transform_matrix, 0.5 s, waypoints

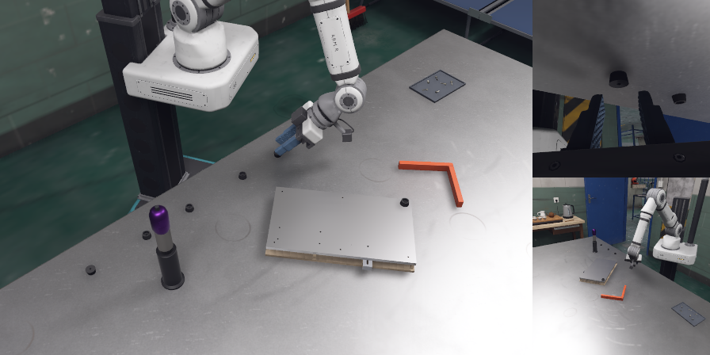R 362 -216 798, -67 -18 -72, 26 -96 0, 32. Base. Camera 628 -1152 1651, -22 67 -71, 95 31 0
matrix: 0.695 0.264 -0.669 0.362 0.190 -0.965 -0.183 -0.216 -0.693 0.000 -0.721 0.798; gripper: 0.032
base: 0.000 0.000 0.000

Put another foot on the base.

matrix: 0.692 0.267 -0.670 0.361 0.190 -0.964 -0.188 -0.215 -0.696 0.002 -0.718 0.773
